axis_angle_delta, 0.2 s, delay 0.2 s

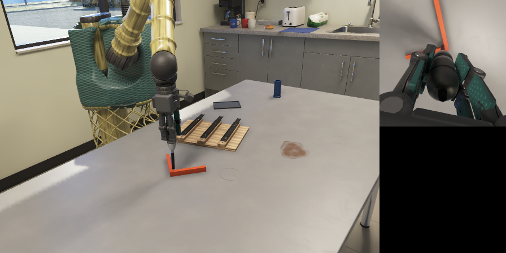R 454 -837 927, 1 1 -100, -21 -98 -1, 33. Base. Camera 678 -1734 1374, -16 89 -42, 99 15 -6

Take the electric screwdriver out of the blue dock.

position: -0.6 -0.1 0.0; rotation: 0.05 -1.00 0.00 1.5; gripper: 2.3
base: 0.0 0.0 0.0
